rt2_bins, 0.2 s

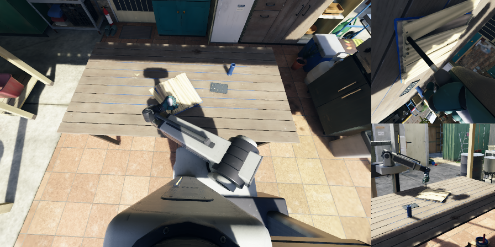R 444 227 140, 17 -98 -12, 91 20 -37, 0, tips 36 65 102, 19 32 74, 5 29 74, -8 26 69, -20 27 69. Base. Camera 9 174 884, 36 1 -93, 3 -100 0

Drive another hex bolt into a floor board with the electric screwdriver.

0 128 128 128 128 128 128 255 128 128 128 128 128 128 128 128 128 128 128 128 128 128 128 128 128 128
